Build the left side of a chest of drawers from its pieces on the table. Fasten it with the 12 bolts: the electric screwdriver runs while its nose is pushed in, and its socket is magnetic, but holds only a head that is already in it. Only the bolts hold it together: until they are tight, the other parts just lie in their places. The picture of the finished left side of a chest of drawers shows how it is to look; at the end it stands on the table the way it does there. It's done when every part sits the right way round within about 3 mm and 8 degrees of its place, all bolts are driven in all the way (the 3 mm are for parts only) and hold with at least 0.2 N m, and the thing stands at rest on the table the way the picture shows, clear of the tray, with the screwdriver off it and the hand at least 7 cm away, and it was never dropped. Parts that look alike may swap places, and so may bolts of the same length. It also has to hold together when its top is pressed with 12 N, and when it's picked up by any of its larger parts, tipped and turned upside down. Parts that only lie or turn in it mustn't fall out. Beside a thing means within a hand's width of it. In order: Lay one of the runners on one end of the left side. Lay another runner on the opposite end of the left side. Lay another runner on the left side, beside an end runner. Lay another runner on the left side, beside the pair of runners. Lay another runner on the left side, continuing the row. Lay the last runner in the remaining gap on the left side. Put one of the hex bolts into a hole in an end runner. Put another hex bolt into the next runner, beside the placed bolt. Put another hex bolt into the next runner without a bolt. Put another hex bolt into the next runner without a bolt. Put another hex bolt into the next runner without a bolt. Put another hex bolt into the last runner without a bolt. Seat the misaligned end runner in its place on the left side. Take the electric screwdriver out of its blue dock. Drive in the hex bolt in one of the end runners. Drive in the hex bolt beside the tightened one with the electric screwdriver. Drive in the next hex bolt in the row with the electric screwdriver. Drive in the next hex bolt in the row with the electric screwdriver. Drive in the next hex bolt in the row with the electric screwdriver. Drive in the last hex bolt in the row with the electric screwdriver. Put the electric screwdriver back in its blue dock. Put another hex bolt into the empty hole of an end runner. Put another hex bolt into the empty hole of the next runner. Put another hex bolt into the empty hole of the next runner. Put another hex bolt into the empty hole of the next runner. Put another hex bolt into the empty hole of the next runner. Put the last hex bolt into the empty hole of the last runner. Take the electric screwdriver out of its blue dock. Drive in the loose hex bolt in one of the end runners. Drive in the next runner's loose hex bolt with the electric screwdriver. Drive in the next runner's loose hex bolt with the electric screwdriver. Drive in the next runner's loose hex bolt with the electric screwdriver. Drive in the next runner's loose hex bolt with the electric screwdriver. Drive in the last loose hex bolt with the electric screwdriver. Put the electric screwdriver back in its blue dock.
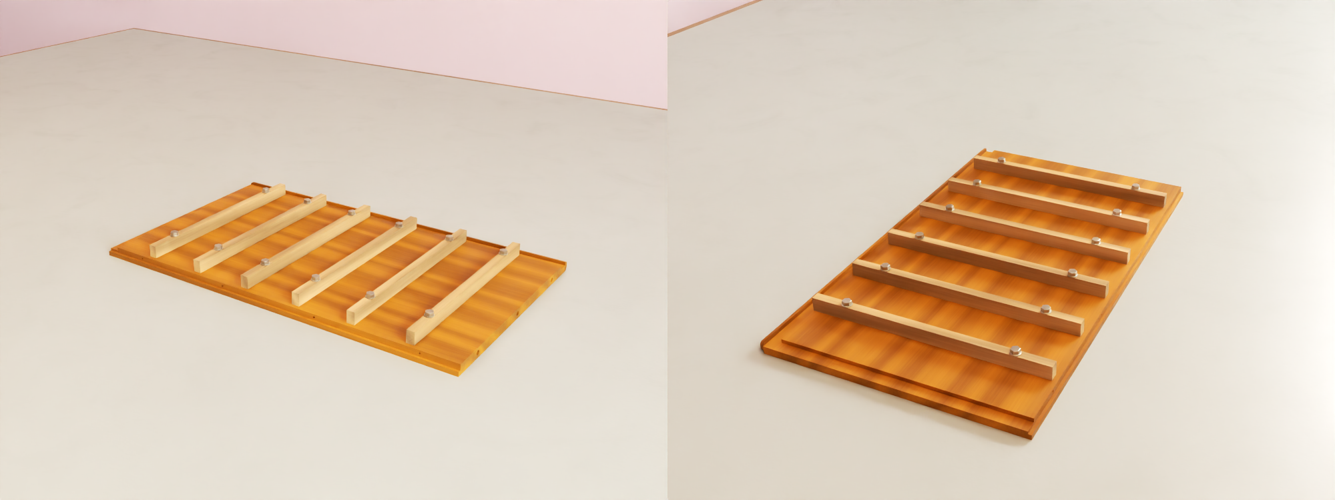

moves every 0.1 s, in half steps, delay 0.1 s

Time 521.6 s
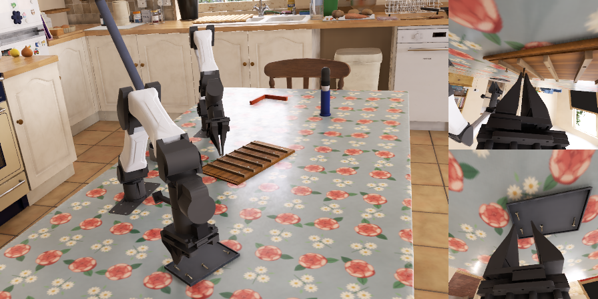C523 R462654459503600497573500568025 L484652600511571430599501516006

R494518500 L499510503
R493520498503500501500 L501512502
R493522498 L501514502
R493522498
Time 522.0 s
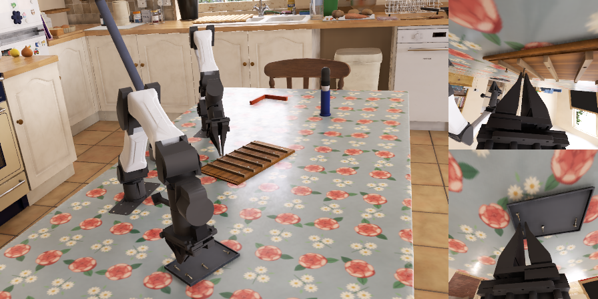C523 R462655458504600497573500568008 L484652600511570430599501516006

R490522497 L499514503
R492522497
R493524498 L499512503
hold
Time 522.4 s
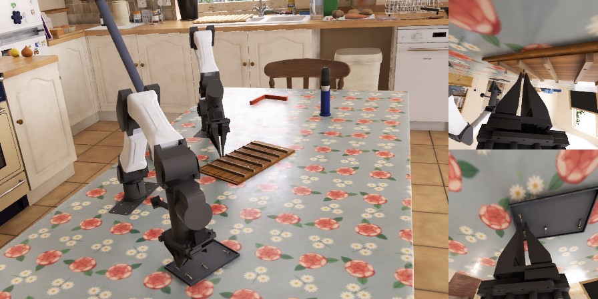C523 R461657457504600497573500568008 L484653600511570430599501516006

hold
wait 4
R496516500
R494520500 L500510504502498499504
R494522500
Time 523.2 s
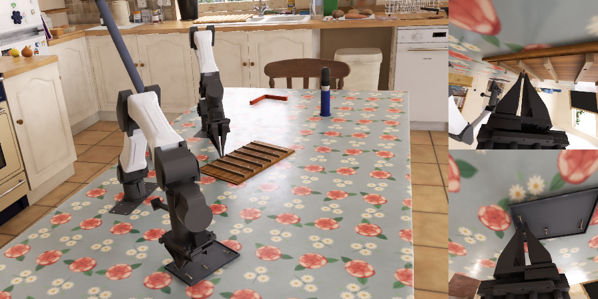C523 R461658457504600497573500568008 L484653600511570430599501517006

R494524502
R494522502 L498508501
R494522502
hold
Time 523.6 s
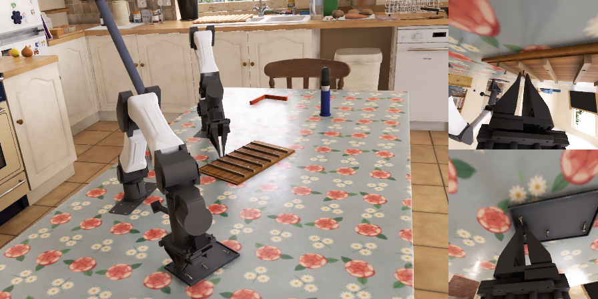C523 R461659457504600497573500568008 L485654600511571430599501517010

hold
L498504501
L497502499500500500505
L499494496498500501500
